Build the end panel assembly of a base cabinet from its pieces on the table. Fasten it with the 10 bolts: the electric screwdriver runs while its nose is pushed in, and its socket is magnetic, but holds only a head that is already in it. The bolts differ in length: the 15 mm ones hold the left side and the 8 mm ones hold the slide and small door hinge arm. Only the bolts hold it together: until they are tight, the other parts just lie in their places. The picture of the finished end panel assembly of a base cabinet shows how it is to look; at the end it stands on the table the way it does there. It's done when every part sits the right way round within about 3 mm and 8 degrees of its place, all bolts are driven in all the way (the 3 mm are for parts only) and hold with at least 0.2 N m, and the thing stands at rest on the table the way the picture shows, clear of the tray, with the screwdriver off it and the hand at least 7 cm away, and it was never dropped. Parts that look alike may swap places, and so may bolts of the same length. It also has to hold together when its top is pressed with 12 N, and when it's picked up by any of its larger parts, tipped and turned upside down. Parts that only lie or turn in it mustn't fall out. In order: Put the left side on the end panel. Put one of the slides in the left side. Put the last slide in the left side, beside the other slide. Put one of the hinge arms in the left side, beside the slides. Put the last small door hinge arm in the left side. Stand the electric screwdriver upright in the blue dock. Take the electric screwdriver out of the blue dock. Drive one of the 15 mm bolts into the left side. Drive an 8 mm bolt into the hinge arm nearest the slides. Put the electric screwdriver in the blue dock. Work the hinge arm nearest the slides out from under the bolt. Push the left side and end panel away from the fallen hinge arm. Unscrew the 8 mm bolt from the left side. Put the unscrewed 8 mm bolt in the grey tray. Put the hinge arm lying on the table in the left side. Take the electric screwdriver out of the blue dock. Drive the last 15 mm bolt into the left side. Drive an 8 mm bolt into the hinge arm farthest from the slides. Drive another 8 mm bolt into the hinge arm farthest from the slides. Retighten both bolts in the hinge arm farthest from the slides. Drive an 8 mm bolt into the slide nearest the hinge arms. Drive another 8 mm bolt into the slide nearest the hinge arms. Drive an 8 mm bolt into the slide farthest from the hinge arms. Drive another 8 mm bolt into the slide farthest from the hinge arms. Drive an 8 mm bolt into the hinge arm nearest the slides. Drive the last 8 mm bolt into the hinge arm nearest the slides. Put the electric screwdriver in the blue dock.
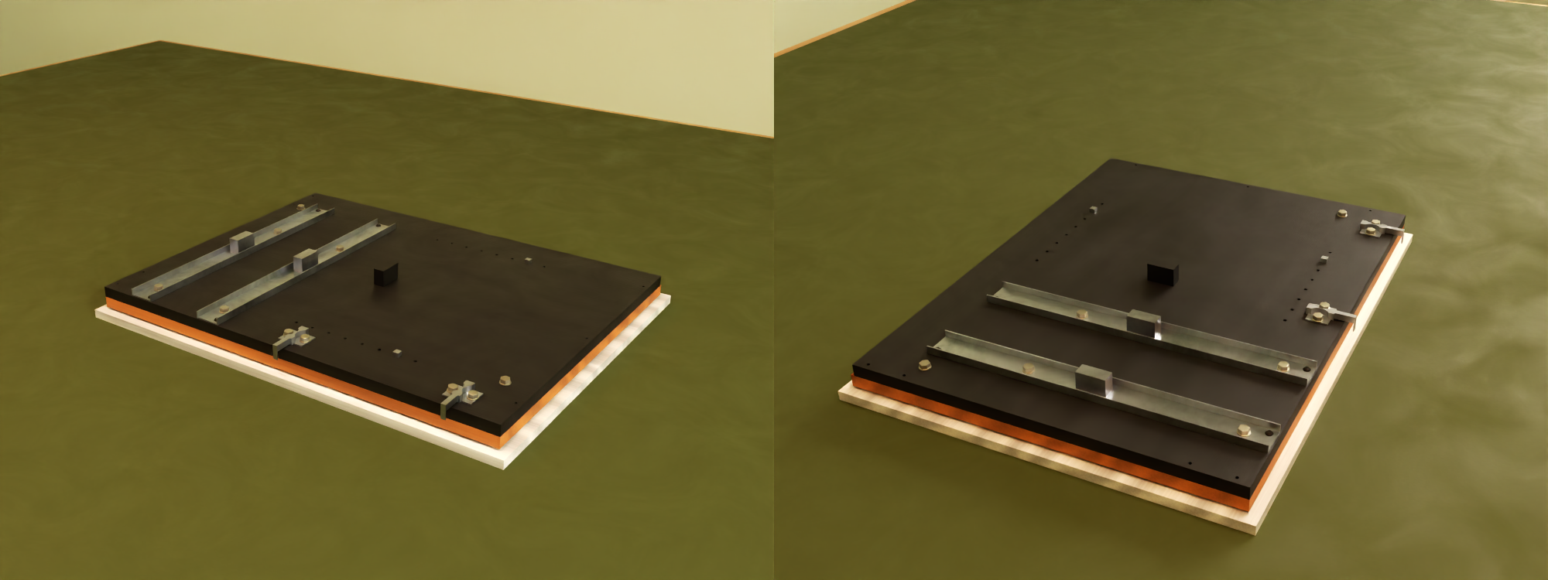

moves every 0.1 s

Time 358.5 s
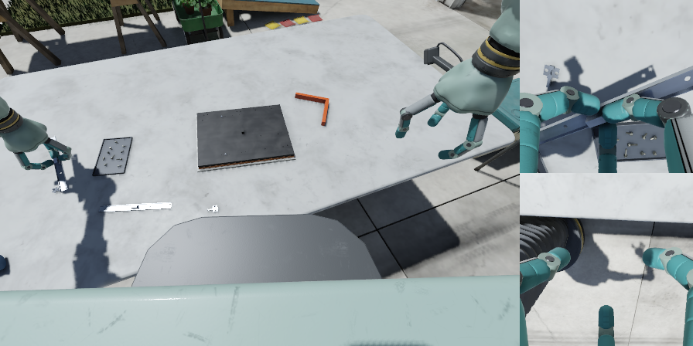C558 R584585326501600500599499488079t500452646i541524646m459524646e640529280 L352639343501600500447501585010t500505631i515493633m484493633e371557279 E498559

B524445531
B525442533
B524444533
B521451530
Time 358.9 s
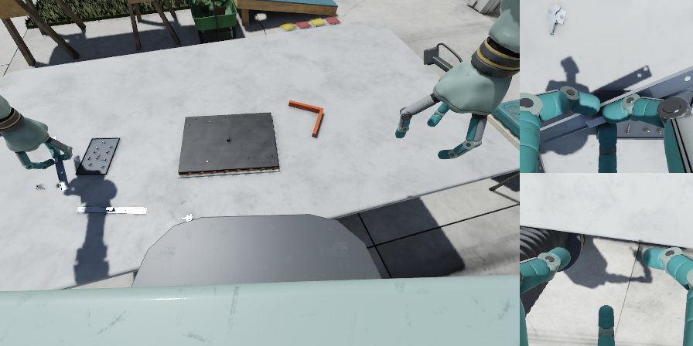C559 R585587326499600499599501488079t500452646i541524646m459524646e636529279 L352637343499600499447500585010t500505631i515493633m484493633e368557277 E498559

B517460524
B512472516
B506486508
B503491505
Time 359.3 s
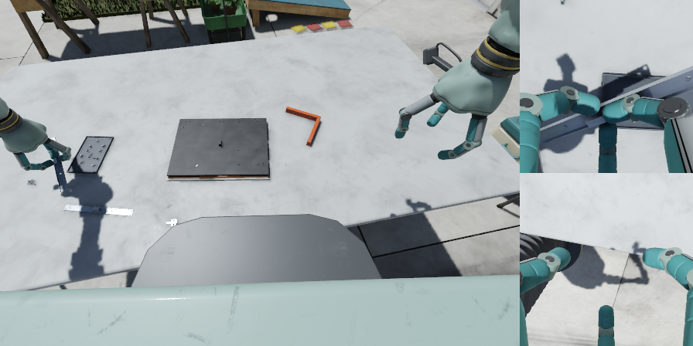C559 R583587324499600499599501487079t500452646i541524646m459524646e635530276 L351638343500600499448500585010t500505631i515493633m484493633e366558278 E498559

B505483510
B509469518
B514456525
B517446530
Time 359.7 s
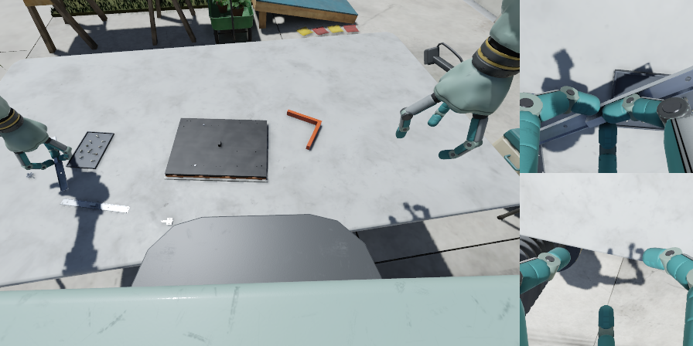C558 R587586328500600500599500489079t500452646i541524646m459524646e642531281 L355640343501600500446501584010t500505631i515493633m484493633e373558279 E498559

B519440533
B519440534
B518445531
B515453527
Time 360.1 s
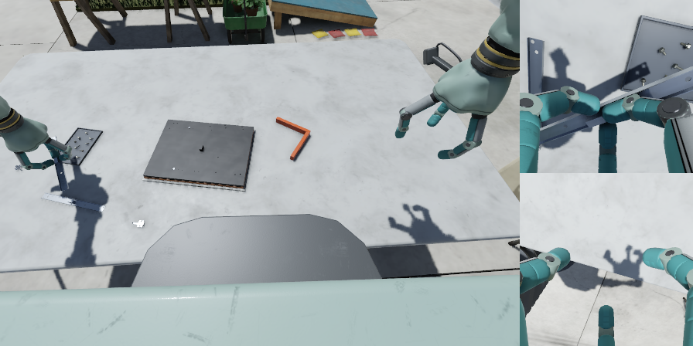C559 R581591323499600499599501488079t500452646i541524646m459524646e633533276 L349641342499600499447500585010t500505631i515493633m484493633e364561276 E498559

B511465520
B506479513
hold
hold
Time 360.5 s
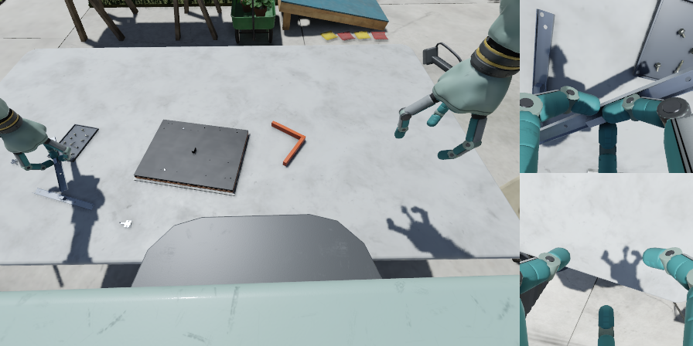C559 R580588326499600499599501486079t500452646i541524646m459524646e630530278 L347639347500600499448500586010t500505631i515493633m484493633e362558281 E498559

hold
hold
hold
hold
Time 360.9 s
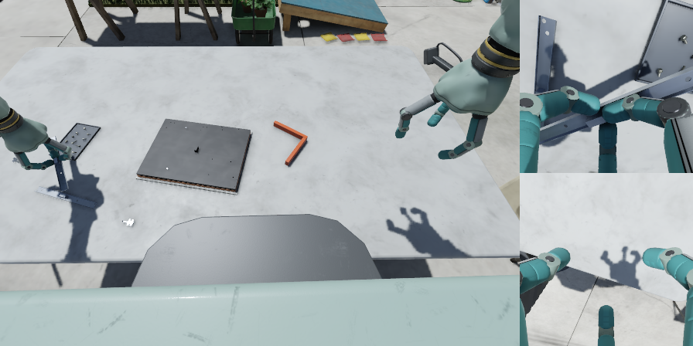C559 R582587323500600500599500486079t500452646i541524646m459524646e635531275 L350639346500600500449500586010t500505631i515493633m484493633e366559281 E498559

hold
hold
hold
hold
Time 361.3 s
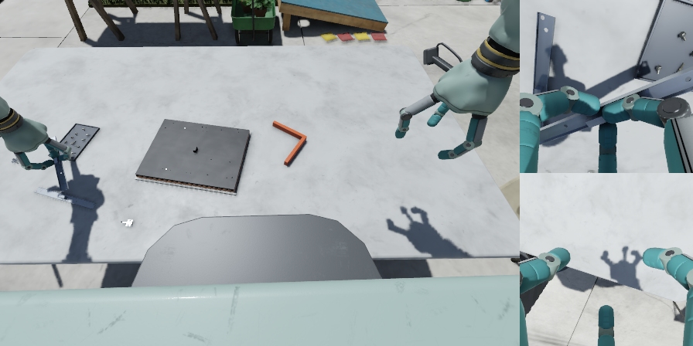C559 R584587325500600499599500487079t500452646i541524646m459524646e636530277 L352638345500600500448500585010t500505631i515493633m484493633e368558279 E498559

hold
hold
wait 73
L502498499
L506498499500501500500
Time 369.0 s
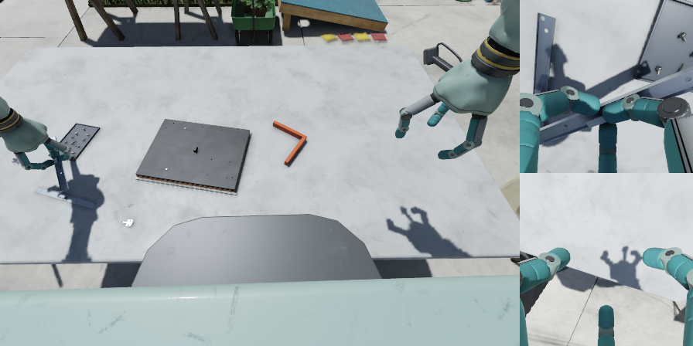C559 R584587325500600499599500487079t500452646i541524646m459524646e636530277 L352638345500600500448500585010t500505631i515493633m484493633e368558279 E498559

L512498500500502500500
L520498501500503500500
L530499503500505500500
L541499505499506500500
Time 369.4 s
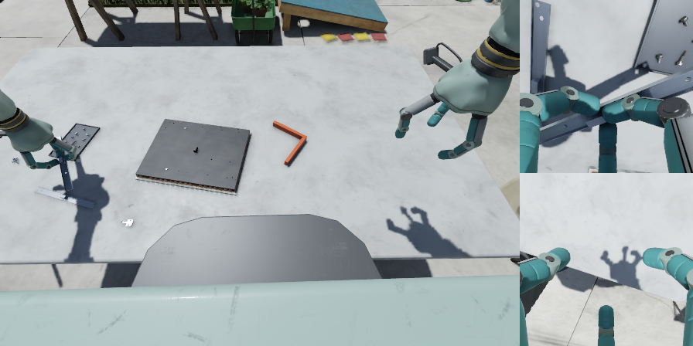C559 R584587325500600499599500487079t500452646i541524646m459524646e636530277 L357638345500600499450500587010t500505631i515493633m484493633e368557279 E498559

L551498507499508500500
L560497509499509500500
L566497510499510500500
L569496510499511499500
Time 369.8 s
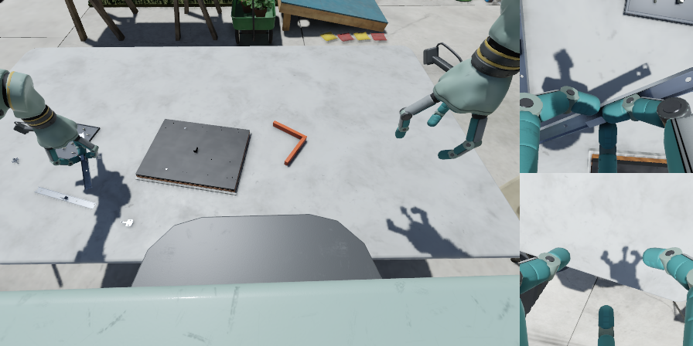C559 R584587325500600499599500487079t500452646i541524646m459524646e636530277 L373638348500600498458501591010t500505631i515493633m484493633e369557282 E498559

L571496509499511499500
L570496508499511499500
L570497508499511499500
L569498508499511499500
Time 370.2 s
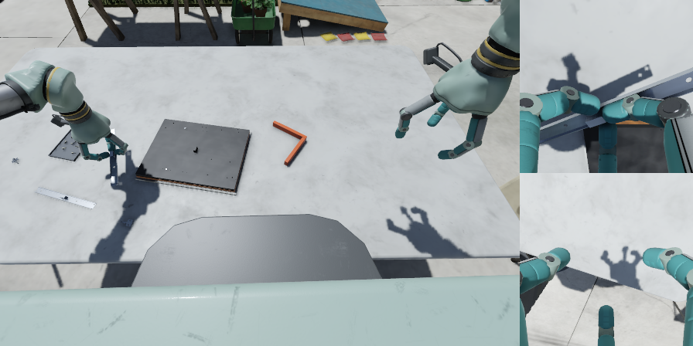C559 R584587325500600499599500487079t500452646i541524646m459524646e636530277 L391638351500600497467503595010t500505631i515493633m484493633e373557288 E498559

L569498507499511499500
L570498506498511499500
L570498506498511499500
L571499507499511499500
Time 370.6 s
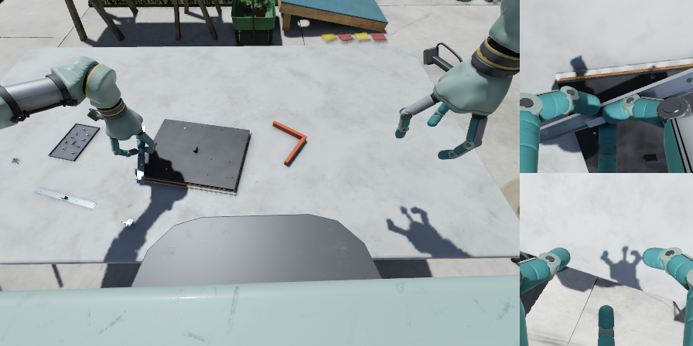C559 R584587325500600499599500487079t500452646i541524646m459524646e636530277 L415637353500600496480504598010t500505631i515493633m484493633e381558297 E498559

L571499508499511499500
L571499508499511499500
L570498508499511499500
L569498507499511499500
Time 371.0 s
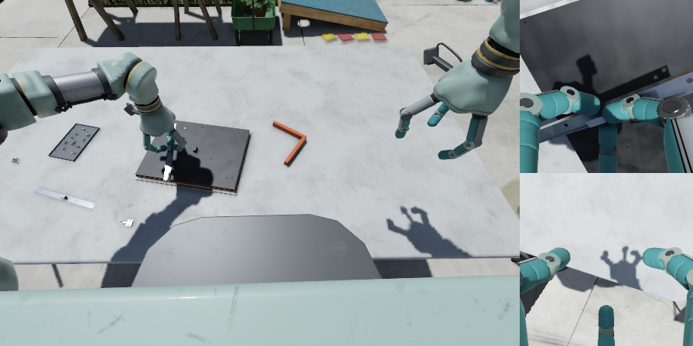C559 R584587325500600499599500487079t500452646i541524646m459524646e636530277 L433637356500600494490506599010t500505631i515493633m484493633e392559307 E498559

L569498507499511499500
L569497508499511499500
L569496509499511499500
L566498509499511499500
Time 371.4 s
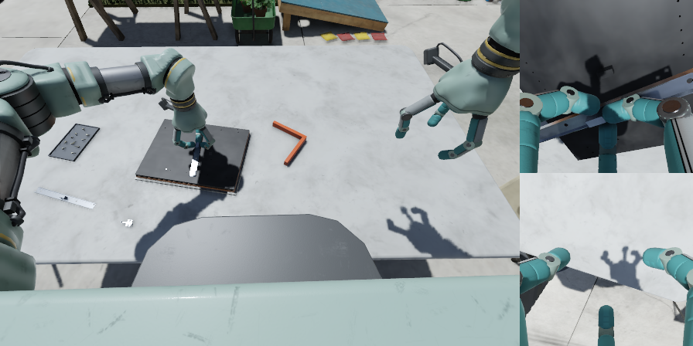C558 R581588327500600499599500486079t500452646i541524646m459524646e632531278 L453638362500600493503507600010t500505631i515493633m484493633e403561319 E498559

L561501507500510499500
L551505505500508499500
L541509503500507499500
L530512502
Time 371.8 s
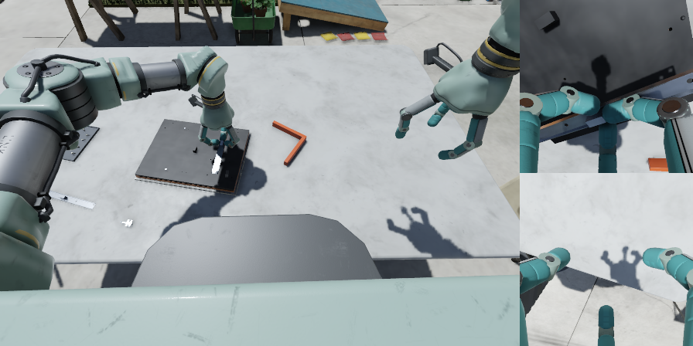C558 R580588327500600499599500486079t500452646i541524646m459524646e632531278 L469639364500600492512508599010t500505631i515493633m484493633e417562324 E498559

L520514501500503500500
L511514500500502500500
L505512500
L502509499
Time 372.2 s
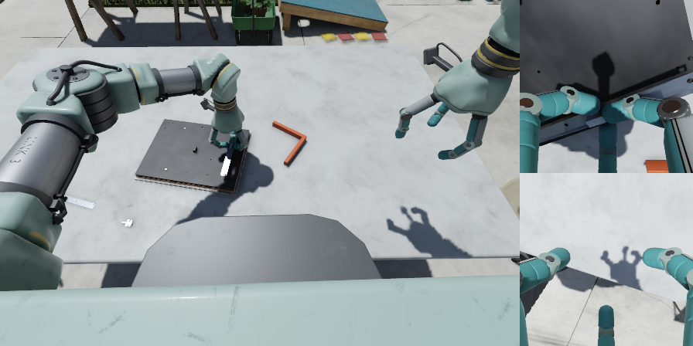C558 R580588327500600499599500486079t500452646i541524646m459524646e632531278 L475643364500600492516508598010t500505631i515493633m484493633e423565325 E498559

L500506500
hold
hold
hold
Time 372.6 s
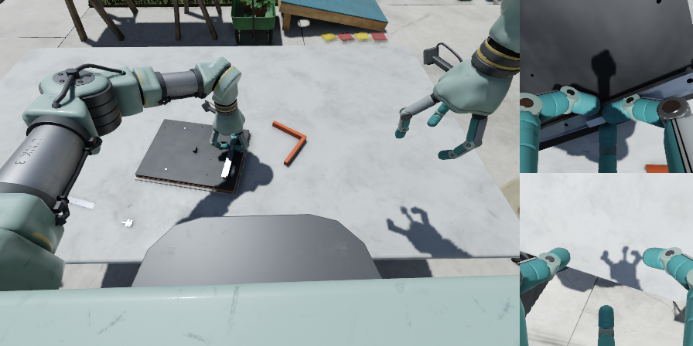C558 R580588327500600499599500486079t500452646i541524646m459524646e632531278 L476646365500600492516508598010t500505631i515493633m484493633e424566325 E498559

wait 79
L499500499
L499502499499500501500
L499504499498500501500
L499506498497500501500
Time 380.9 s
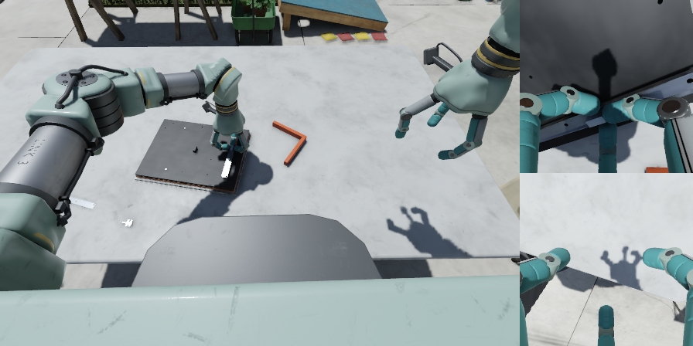C558 R580588327500600499599500486079t500452646i541524646m459524646e632531278 L476647365499600491516509598010t500505631i515493633m484493633e425567325 E498559

L499506498497500501500
L499505498
L499504499
hold
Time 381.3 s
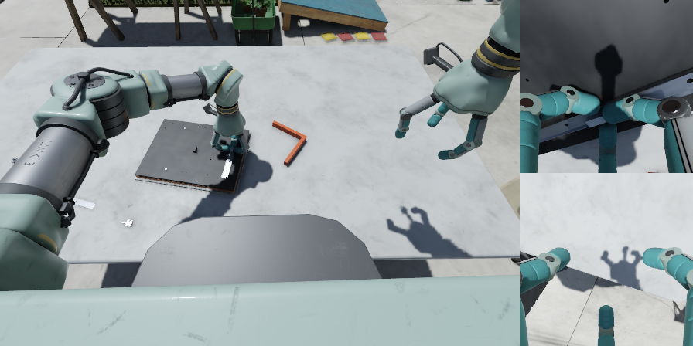C558 R580588327500600499599500486079t500452646i541524646m459524646e632531278 L475649364499599488516512598010t500505631i515493633m484493633e427568326 E498559

L499501499
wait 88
Lm505501497
Lt500504501i497500498m503500498
Lt500512502i501497499m499498499
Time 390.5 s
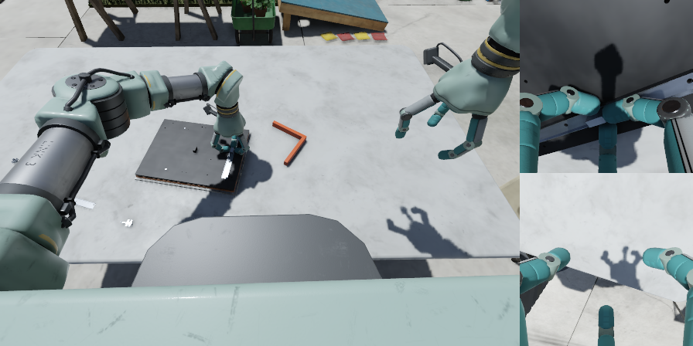C558 R580588327500600499599500486079t500452646i541524646m459524646e632531278 L475649365499599488516512598010t500506631i515493633m484493633e427568326 E498559

Lt500517502i504495500m496496500
Lt500516502i505495500m496496500
L499500498t500514502
Lt500510502
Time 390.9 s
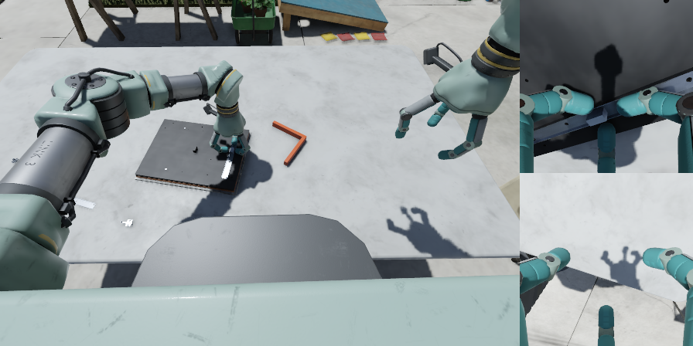C558 R580588327500600499599500486079t500452646i541524646m459524646e632531278 L475649365499599488516512598028t500521631i519489632m481489633e427568326 E498559

Lt500508502
L499500499t500506503
L499498499
L499495500t500509503i504498500m496497500
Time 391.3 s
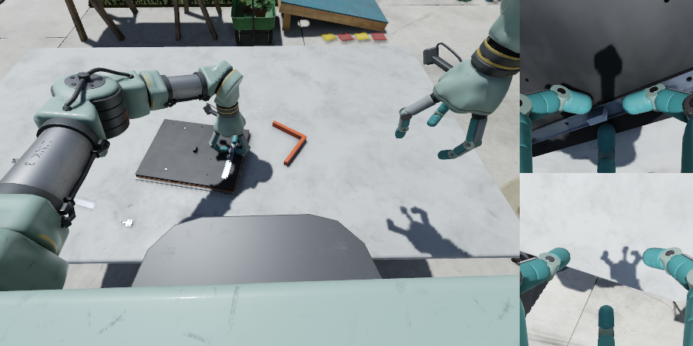C558 R580588327500600499599500486079t500452646i541524646m459524646e632531278 L475649365499599489516511598031t500525631i520488632m480489633e427568326 E498559

L499489500t500516505i511494505m489493505
L500482501t500512506i504498500m496498500
L500473502t500512505i509495505m491495505
L500467503t500505508i512493511m488493511
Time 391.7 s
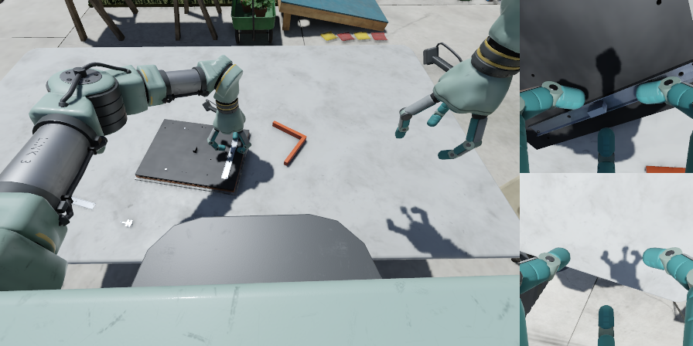C558 R580588327500600499599500486079t500452646i541524646m459524646e632531278 L476645365499599488516512598052t500540638i527485635m473485635e426565326 E498559

L499468503t500508509i515491512m486492511
L499474502t500505507m489494508
L499483501t500503503
Lm498499501
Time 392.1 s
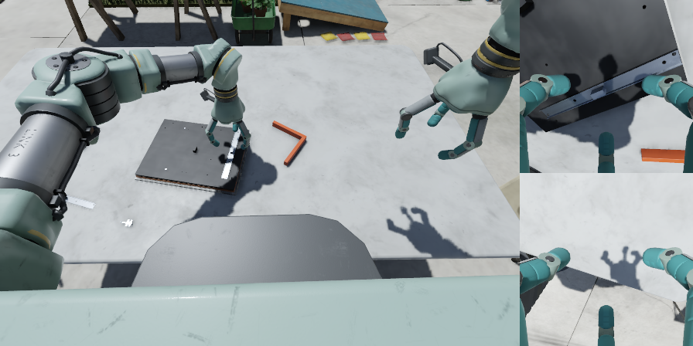C558 R580588327500600499599500486079t500452646i541524646m459524646e632531278 L476637366499599488516512598079t500547646i541476646m459476646e426560327 E498559

L499495499
hold
Lt500501500
hold
hold
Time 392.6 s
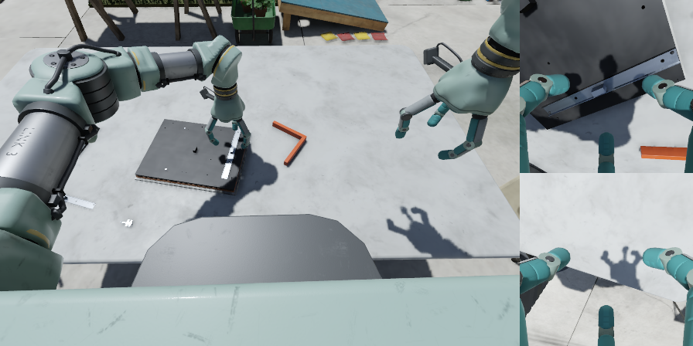C558 R580588327500600499599500486079t500452646i541524646m459524646e632531278 L476636366499599488516512598080t500548646i542476646m458476647e426560327 E498559

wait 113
E510500
E535500
E563500
E581500
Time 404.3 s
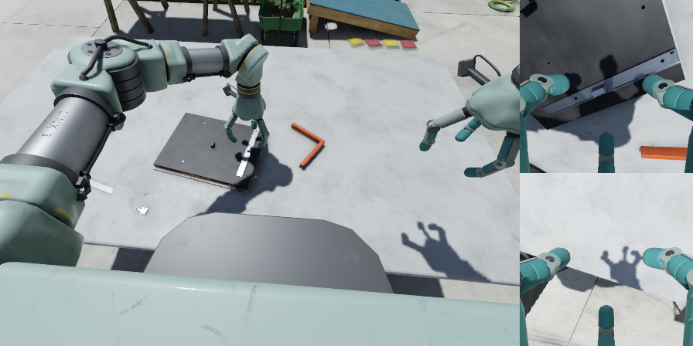C559 R593587315499600499597500477079t500452646i541524646m459524646e640530262 L493635365497599488526512596080t500548646i542476646m458476647e439559331 E507559

E577500
E552500
hold
hold
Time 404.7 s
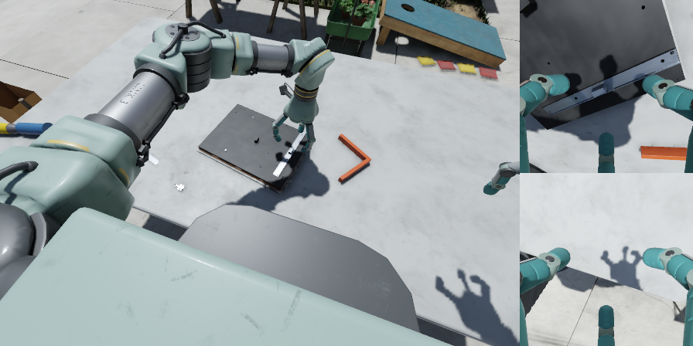C559 R610589291499600500588500452079t500452646i541524646m459524646e641532227 L527637365495599489550512586080t500548646i542476646m458476647e466561346 E520559

hold
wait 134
L496498499500499500500
L491498500500498500500
L482497500500495500500
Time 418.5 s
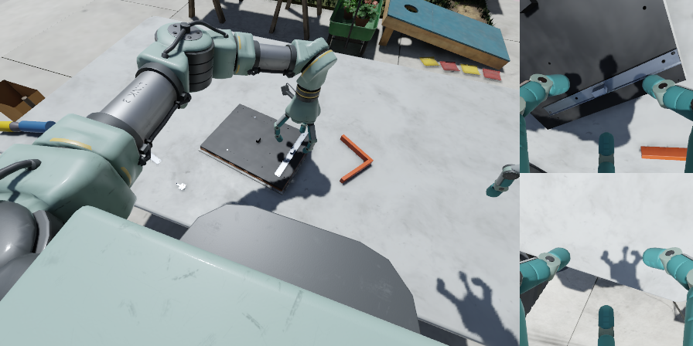C559 R611589289499600500587500451079t500452646i541524646m459524646e641532225 L527636365494599489550512586080t500548646i542476646m458476647e466560347 E520559

L471496501501492500500
L458496502502488501500
L445496503502484501500
L436496504502481501500
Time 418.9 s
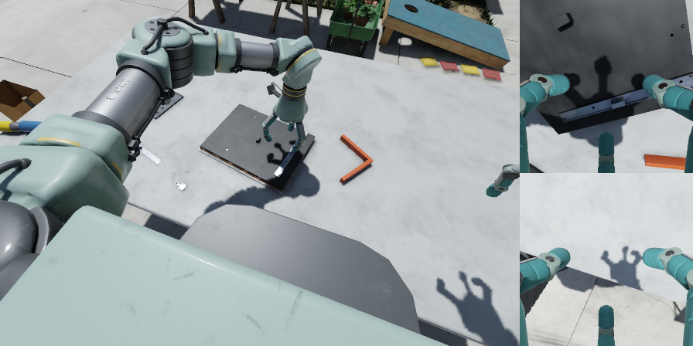C559 R611589289499600500587500451079t500452646i541524646m459524646e641532225 L517636366495599490541511590080t500548646i542476646m458476647e455560348 E520559

L430496504502479501500
L427496503502478501500
L426496502502477501500
L427495502502477501500
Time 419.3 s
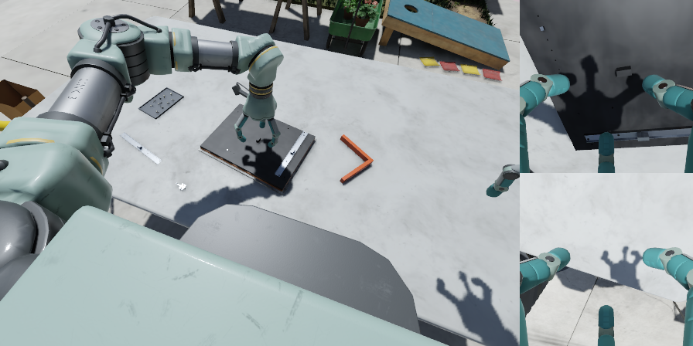C559 R611589289499600500587500451079t500452646i541524646m459524646e641532225 L496635367496600492520509598080t500548646i542476646m458476647e435559347 E520559

L427495501502477501500
L427495502502477501500
L426495503502477501500
L426495503502478501500
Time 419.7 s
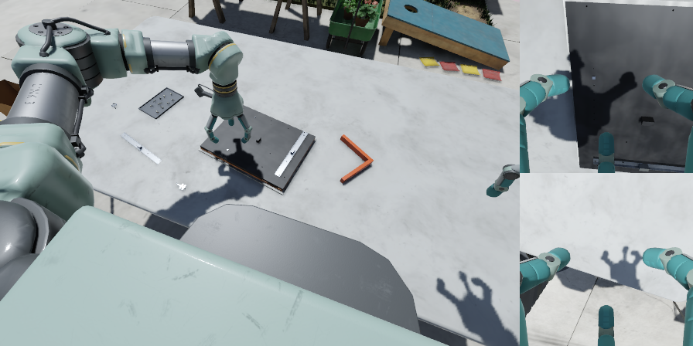C559 R611589289499600500587500451079t500452646i541524646m459524646e641532225 L475634369497600493496506600080t500548646i542476646m458476647e415558342 E520559

L426495503502478501500
L426496502502478501500
L427497502502477501500
L428497502502477501500
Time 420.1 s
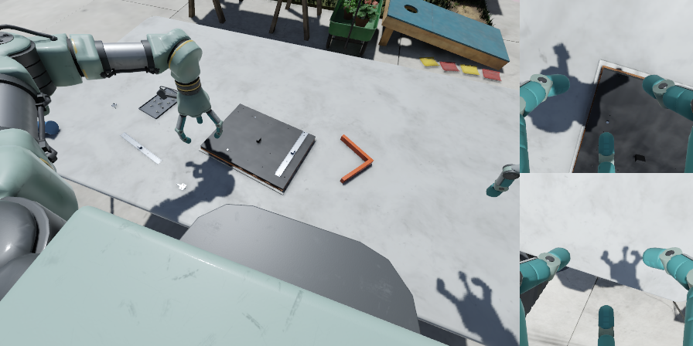C559 R611588289499600500587500451079t500452646i541524646m459524646e641532225 L453633370498600495473504596080t500548646i542476646m458476647e398557333 E520559

L428497502502477501500
L427496503502478500500
L426495503502478500500
L426495504502477500500
